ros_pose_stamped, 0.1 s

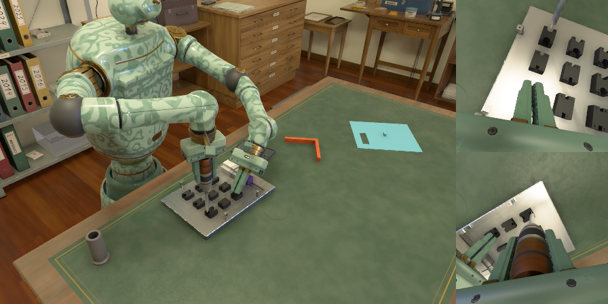R 526 -255 174, 1 -1 -100, -57 -82 0, 38. L 565 -136 47, -12 -68 -73, -98 18 -1, 4. Base. Camera 930 -903 775, -38 73 -57, 89 45 -1
right_pose: {position: {x: 0.5265, y: -0.2547, z: 0.1740}, orientation: {x: 0.954, y: -0.300, z: 0.006, w: 0.001}}
right_gripper: {position: 0.0377}
left_pose: {position: {x: 0.5654, y: -0.1358, z: 0.0475}, orientation: {x: 0.595, y: -0.714, z: 0.239, w: 0.281}}
left_gripper: {position: 0.0041}
base: {forward: 0.0000, left: 0.0000, turn_left: 0.000}

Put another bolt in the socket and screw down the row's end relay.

right_pose: {position: {x: 0.5272, y: -0.2548, z: 0.1698}, orientation: {x: 0.954, y: -0.300, z: 0.006, w: 0.001}}
right_gripper: {position: 0.0277}
left_pose: {position: {x: 0.5646, y: -0.1358, z: 0.0419}, orientation: {x: 0.596, y: -0.715, z: 0.235, w: 0.279}}
left_gripper: {position: 0.0071}
